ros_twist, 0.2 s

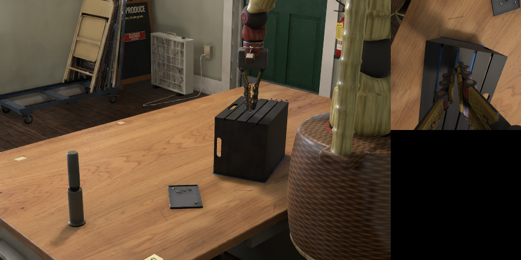R 459 -65 246, -1 0 -100, 80 59 -1, 4. Base. Camera -644 1264 778, 67 -66 -34, -70 -72 1

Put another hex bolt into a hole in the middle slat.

twist: {linear: {x: 0.089, y: -0.154, z: 0.005}, angular: {x: 0.00, y: 0.00, z: 0.31}}
gripper: {position: 0.000}
cmd_vel: {linear: {x: 0.000, y: 0.000}, angular: {z: 0.00}}
